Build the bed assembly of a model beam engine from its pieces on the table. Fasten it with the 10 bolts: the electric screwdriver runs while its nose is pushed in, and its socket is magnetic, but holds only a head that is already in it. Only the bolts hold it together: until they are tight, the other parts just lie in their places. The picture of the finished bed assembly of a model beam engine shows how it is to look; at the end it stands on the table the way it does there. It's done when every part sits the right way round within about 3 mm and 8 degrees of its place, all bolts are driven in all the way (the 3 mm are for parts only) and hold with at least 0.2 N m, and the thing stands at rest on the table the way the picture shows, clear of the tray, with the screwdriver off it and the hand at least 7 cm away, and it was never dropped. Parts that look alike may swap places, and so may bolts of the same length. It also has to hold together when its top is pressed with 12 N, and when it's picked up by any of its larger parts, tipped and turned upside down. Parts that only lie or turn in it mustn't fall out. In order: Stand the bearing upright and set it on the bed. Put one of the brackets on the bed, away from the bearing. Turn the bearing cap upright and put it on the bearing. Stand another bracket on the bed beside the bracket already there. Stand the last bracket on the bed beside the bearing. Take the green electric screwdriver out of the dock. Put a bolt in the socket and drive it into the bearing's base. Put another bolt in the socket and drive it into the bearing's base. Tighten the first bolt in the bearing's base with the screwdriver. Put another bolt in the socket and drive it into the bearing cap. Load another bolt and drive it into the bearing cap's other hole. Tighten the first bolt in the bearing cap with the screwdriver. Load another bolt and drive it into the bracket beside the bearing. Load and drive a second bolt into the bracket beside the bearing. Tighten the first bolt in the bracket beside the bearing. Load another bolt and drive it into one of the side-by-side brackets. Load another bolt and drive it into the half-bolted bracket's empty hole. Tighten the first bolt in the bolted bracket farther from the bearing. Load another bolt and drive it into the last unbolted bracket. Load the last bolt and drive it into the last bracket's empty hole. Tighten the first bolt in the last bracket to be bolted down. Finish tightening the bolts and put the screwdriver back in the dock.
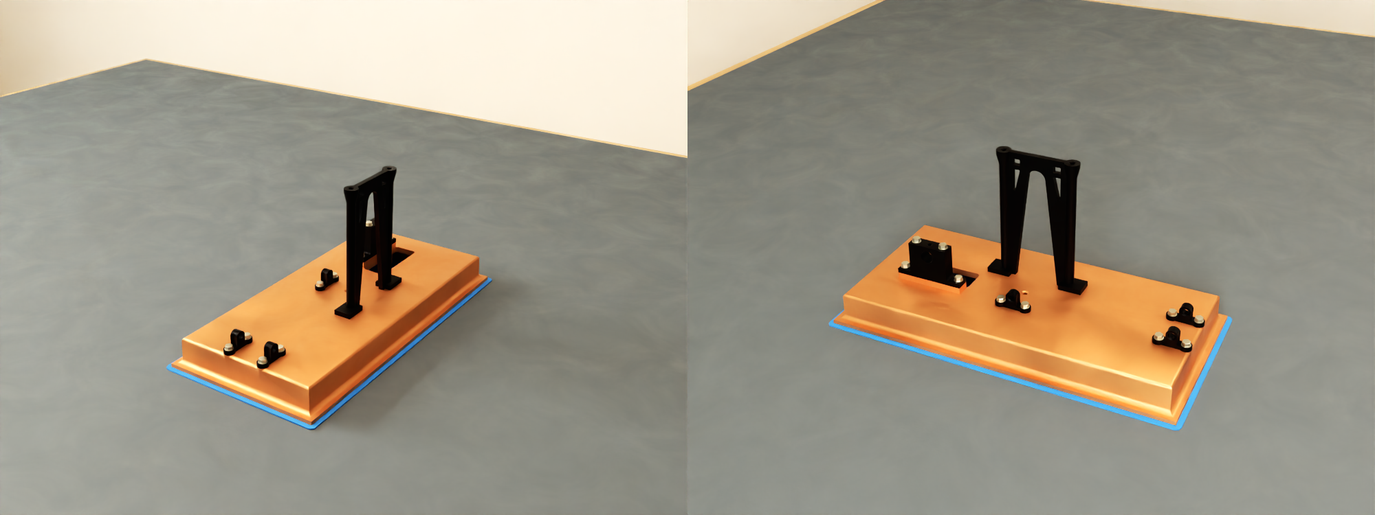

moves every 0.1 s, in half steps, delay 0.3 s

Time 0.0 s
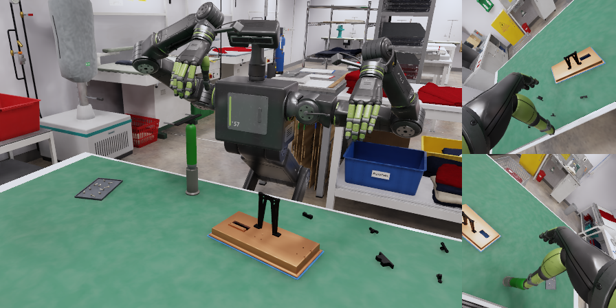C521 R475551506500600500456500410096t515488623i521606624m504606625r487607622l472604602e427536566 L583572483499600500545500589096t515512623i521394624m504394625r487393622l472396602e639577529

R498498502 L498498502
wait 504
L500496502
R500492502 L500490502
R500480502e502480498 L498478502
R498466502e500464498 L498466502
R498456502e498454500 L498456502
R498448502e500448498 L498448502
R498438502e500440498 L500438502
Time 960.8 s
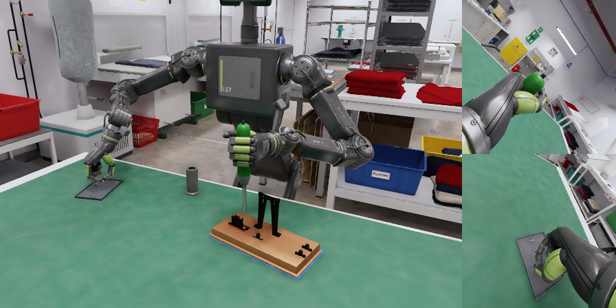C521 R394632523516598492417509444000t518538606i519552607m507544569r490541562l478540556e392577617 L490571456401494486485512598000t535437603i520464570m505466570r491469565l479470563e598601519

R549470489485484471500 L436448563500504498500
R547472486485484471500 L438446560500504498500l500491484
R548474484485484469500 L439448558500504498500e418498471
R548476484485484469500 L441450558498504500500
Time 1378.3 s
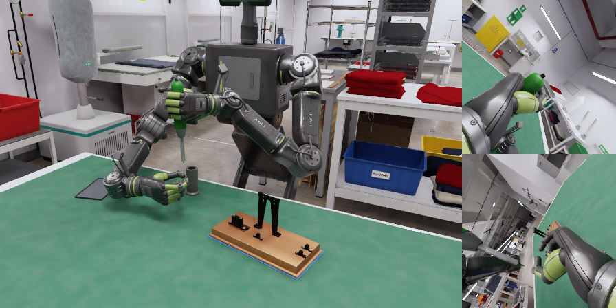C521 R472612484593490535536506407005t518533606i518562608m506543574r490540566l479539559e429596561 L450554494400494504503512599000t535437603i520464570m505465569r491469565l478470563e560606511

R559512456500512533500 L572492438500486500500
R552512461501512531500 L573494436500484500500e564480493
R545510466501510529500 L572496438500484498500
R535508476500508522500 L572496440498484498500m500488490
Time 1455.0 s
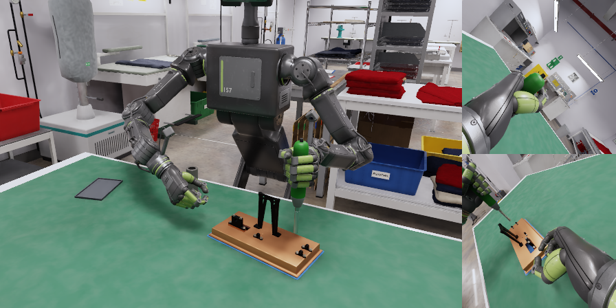C521 R483618475586550515504522402005t518533606i518562608m506543574r490540566l479539559e417586562 L521575428412493452452513587000t535437603i520464569m505465569r491469565l479470563e601605527

R425482564501508531500 L418486560500512498500
R425482566501508531500e450450560 L424488570500514498500e472508495
R423484563501510529500 L429490575500514498500
R425484564501510529500 L433490577500512498500e471512503
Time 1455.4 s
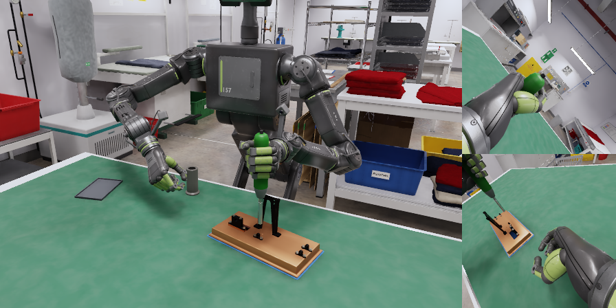C521 R465616488573568509492522403005t518533606i518562608m506543574r490540566l479539559e400576576 L500572436408493460460513591000t535437603i520464569m505465569r491469565l478470563e590607521

R425484564501508531500 L433490575500512498500
R425484564501508531500 L436488574500512498500e465510502
R423486563501508529500 L435488576500512498500
R421488563501510529500 L437488578500512500500e458512505
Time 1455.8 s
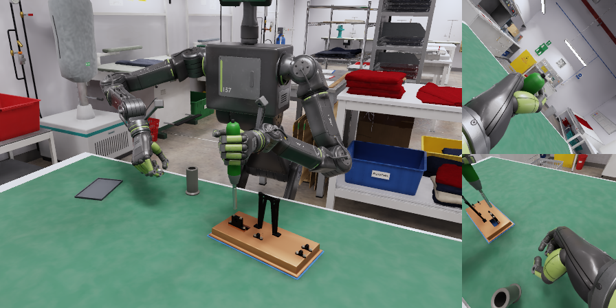C521 R446613504554584503478518404005t518533606i518562608m506543574r490540566l479539559e389564594 L483571455405494470470513594000t535437603i520464569m505465569r491469565l478470563e581611523

R423488563502510531500 L438488582500512500500
R427488564502508531500 L444488583500512498500m500488490
R427488564501508531500 L452488587500512498500r498488489e461512515
R427486564501510531500 L459488590500512498500
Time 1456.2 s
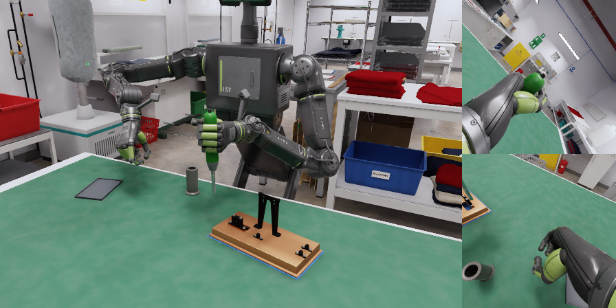C521 R427611518534594501467512406005t518533606i518562608m506543574r490540566l479539559e386558610 L469569473402494479478513597000t535437603i520464569m505465569r491469565l478470563e572615526

R430486558501510529500 L468490596498510498500
R436490549502508525500 L476494599498508500500e472516542
R452492538500506520500 L480496598500508500500
R469492527501504514500 L478496596500510498500
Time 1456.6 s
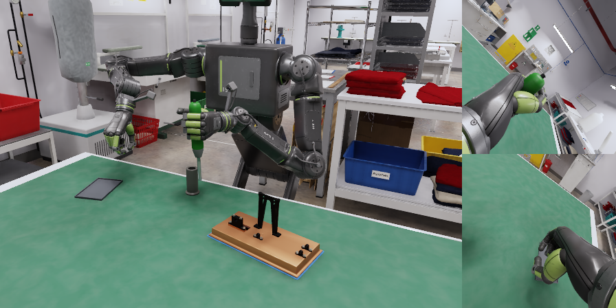C521 R412608531514599499459505409005t518533606i518562608m506543574r490540566l479539559e386553623 L460567491401494486485513598000t535437603i520464569m506465569r491469565l478470563e565617530

R485494514501502508500 L479496592500510498500l500490485
R495496505 L483498584500508500500e478510543
L489504561500506500500
L494512535
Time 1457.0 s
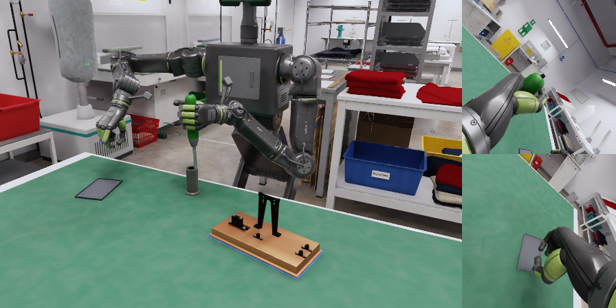C521 R402607538501600499455500411005t518533606i518562608m506543574r490540566l479539559e388549633 L454566515400494493492513599000t535437603i520464569m506465569r491469565l478470563e558622544

L497510514
hold
R502498498 Li501492487r499487489
hold
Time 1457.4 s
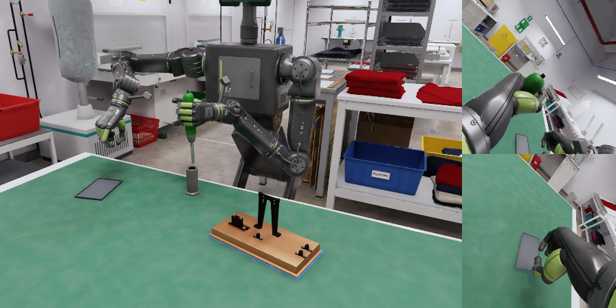C521 R401607539500600499455500411005t518533606i518562608m506543574r490540566l479539559e388549633 L452568524400494495495513599000t535437603i520464569m506465569r491469565l478470563e557623550

L502496500
hold
hold
Ll501490485
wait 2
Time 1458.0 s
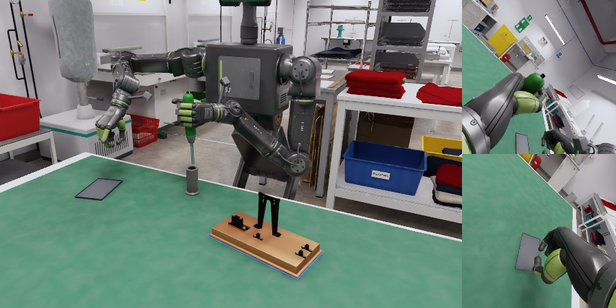C521 R401607538500600499455500411005t518533606i518562608m506543574r490540566l479539559e388550633 L452568524400494496495513599000t535437603i520464570m506465569r491469565l479470563e557623550

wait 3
Ll500491485
hold
L502498498
L501500496
L499502494
L497504495
L499506496m499488490
L500506498500500498500
L502504498
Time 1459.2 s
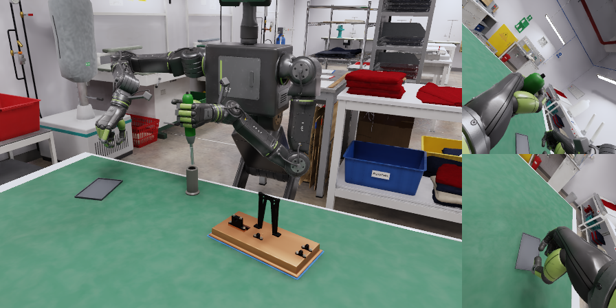C521 R401607538500600499455500411005t518533606i518562608m506543574r490540566l479539559e388550633 L451569523400494496495513599000t535437603i520464570m506465569r491469565l478470563e557623549

hold
Lr498487490
hold
hold
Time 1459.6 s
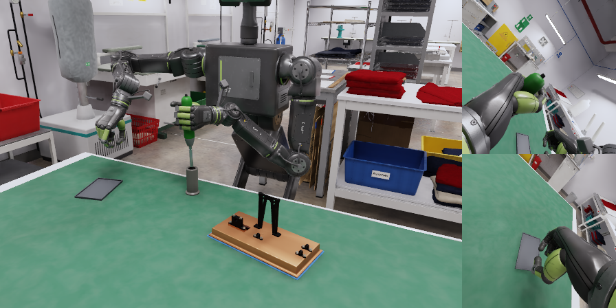C521 R401607538500600499455500411005t518533606i518562608m506543574r490540566l479539559e388550633 L451571523400494496495513599000t535437603i520464570m505465569r491469565l478470563e558623550

hold
L502502500
L502508500r498488489
L504510501
L504508501m500488490
hold
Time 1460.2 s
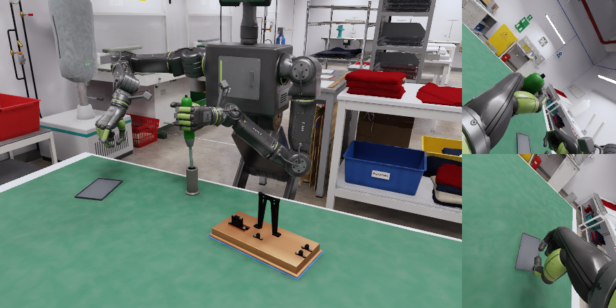C521 R401607538500600499455500411005t518533606i518562608m506543574r490540566l479539559e388550633 L451571523400494496495513599000t535437603i520464570m505465569r491469565l478470563e558623550

hold
L502498500
Lr499487489
L502500500
L502508500
L502520500e510500500
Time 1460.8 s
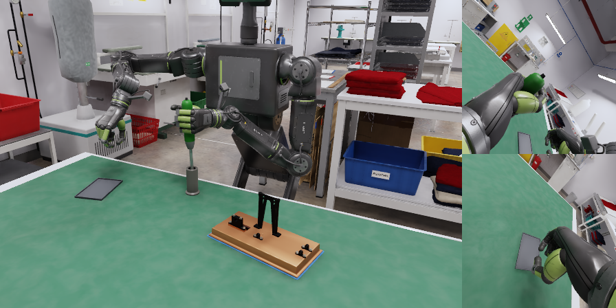C521 R401607538500600499455500411005t518533606i518562608m506543574r490540566l479539559e388550633 L451573523400494496495513599000t535437603i520464570m505465569r491469565l478470563e559623551

L502530500i501493486
L502536500
L504540501
L504538503
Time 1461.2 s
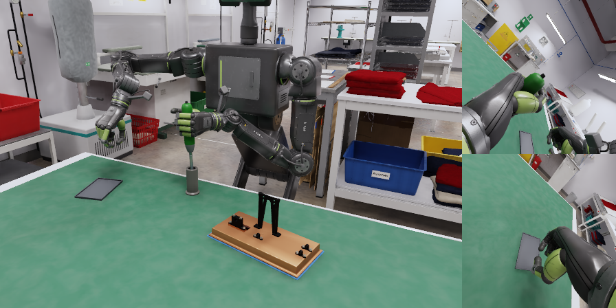C521 R401607538500600499455500411005t518533606i518562608m506543574r490540566l479539559e388550633 L451578523400494496495513599000t535437603i520464570m505465569r491469565l478470563e562624552

L502530500
L502520500
L504508501
L502502500
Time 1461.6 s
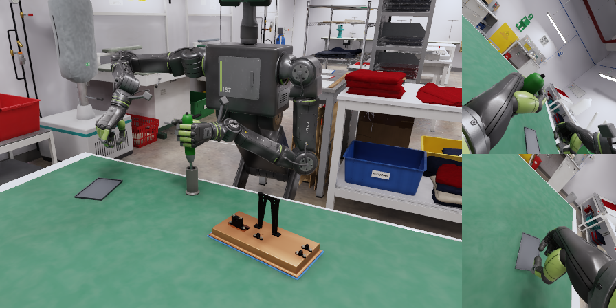C521 R401607539500600499455500411005t518533606i518562608m506543574r490540566l479539559e388550633 L451586523400494496495513599000t535437603i520464569m505465569r491469565l478470563e566624556

Le500498488
hold
hold
hold
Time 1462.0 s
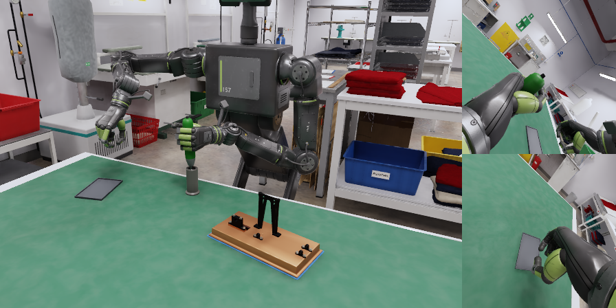C521 R401607539500600499455500411005t518533606i518562608m506543574r490540566l479539559e388550633 L451588523400494496495513599000t535437603i520464569m505465569r491469565l478470563e566624557

L502502498
L502506498
L504508501
L504508501
L502510498
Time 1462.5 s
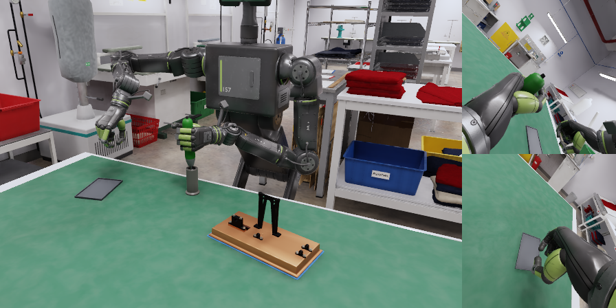C521 R401607539500600499455500411005t518533606i518562608m506543574r490540566l479539559e388549633 L451588523400494496495513599000t535437603i520464569m505465569r491469565l478470563e567624556

L502510498
L502510500i501492486
L502498500500500500500
hold
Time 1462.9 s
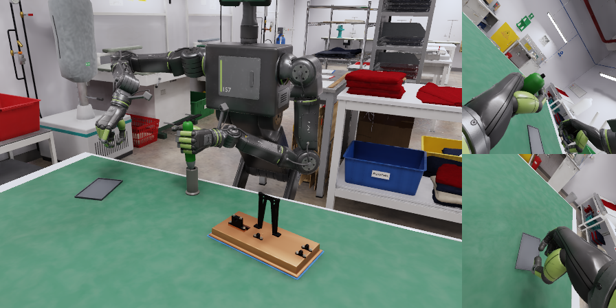C521 R401607539500600499455500411005t518533606i518562608m506543574r490540566l479539559e388549633 L451590523400494496495513599000t535437603i520464569m505465569r491469565l478470563e568624557

hold
hold
hold
Lr498488489
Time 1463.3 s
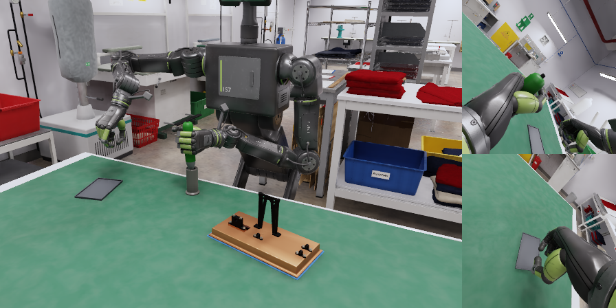C521 R401607539500600499455500411005t518533606i518562608m506543574r490540566l479539559e388549633 L451590523400494496495513599000t535437603i520464569m505465569r491469565l478470563e568624557

Li500496496m500498498r500498498l500494493
Lt499502503i500499502m500497499
Lt496519516i501497528m500496517r500500503l500495495
Lt490544524i502474551m499475543r498489532l500497513
Lt484561518i502441551m499447553r496460554l497478538
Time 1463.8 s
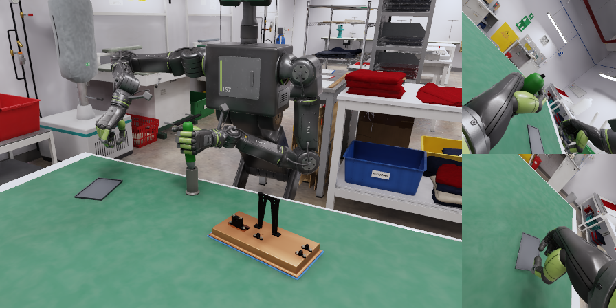C521 R401607539500600499455500411005t518533606i518562608m506543574r490540566l479539559e388549633 L451590523400494496495513599000t535437603i520464571m505466570r491469566l478470564e568624558

Lt486553507i502434529m499439539r496431549l493443541
Lt488536497i500457504m499451513r499440525l493436526
Lt493518496i499483497m500475500l497449501
Li499494498m500489498r501485498l501476493
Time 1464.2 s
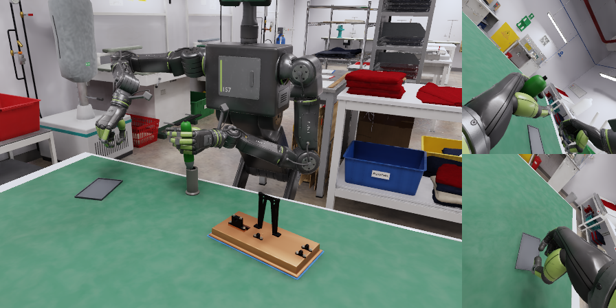C521 R401607539500600499455500411005t518533606i518562608m506543574r490540566l479539559e388549633 L451590523400494496495513599063t522494627i522413628m504420625r488435619l475450602e568624557

L502498500500500498500r500490499l502490495
L512500500
L529500499m500499500
L547502500
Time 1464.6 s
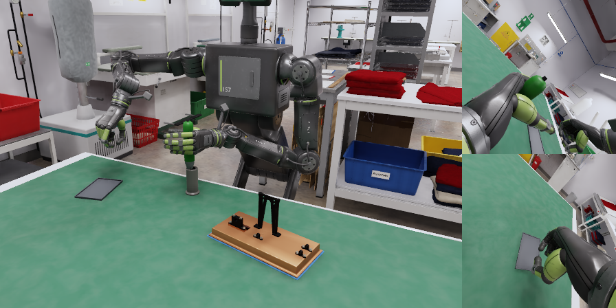C521 R401607539500600499455500411005t518533606i518562608m506543574r490540566l479539559e388549633 L451590523400495496495513599096t515512623i521395624m504395625r488396622l472399604e568624557

L560502503
L566502504e568486506
L566502506
L562504505
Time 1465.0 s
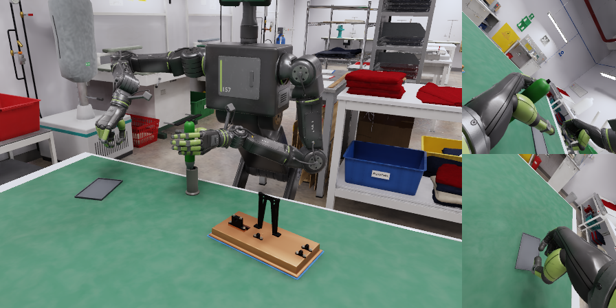C521 R401607539500600499455500411005t518533606i518562608m506543574r490540566l479539559e388549633 L460591523400495496495513599096t515512623i521394624m504394625r488393622l472396602e577622559

L558504505
L546504502
L533502500e535484500
L518500499
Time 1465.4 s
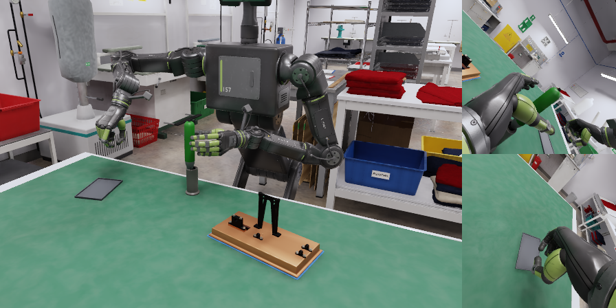C521 R401607539500600499455499411005t518533606i518562608m506543574r490540566l479539559e388549633 L474592524400495496495513599096t515512623i521394624m504394625r488393622l472396602e592618561

hold
hold
hold
hold
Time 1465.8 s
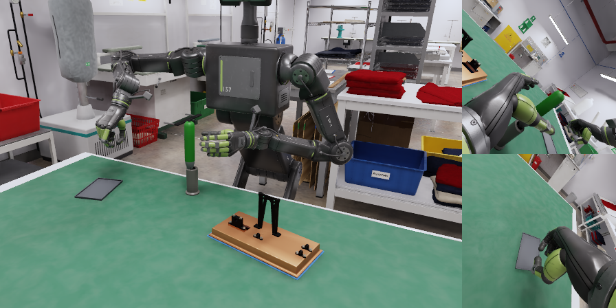C521 R401607539500600499455499411005t518533606i518562608m506543574r490540566l479539559e388549633 L479592524400495496495513599096t515512623i521394624m504394625r488393622l472396602e597616561

hold
hold
hold
hold
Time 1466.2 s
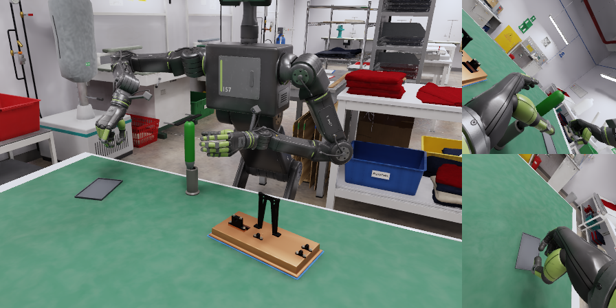C521 R401607539500600499455500411005t518533606i518562608m506543574r490540566l479539559e388549633 L478592524400495496495513599096t515512623i521394624m504394625r488393622l472396602e597616561

hold
hold
hold
hold
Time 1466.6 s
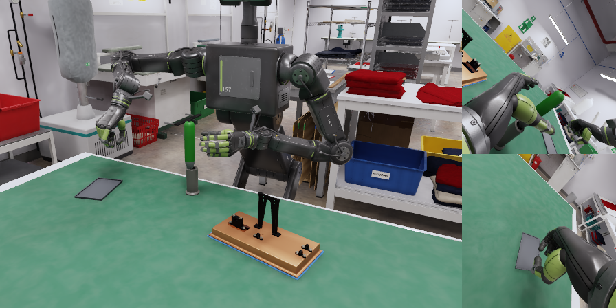C521 R401607539500600499455500411005t518533606i518562608m506543574r490540566l479539559e388549633 L479592524400495496495513599096t515512623i521394624m504394625r488393622l472396602e597616561

done
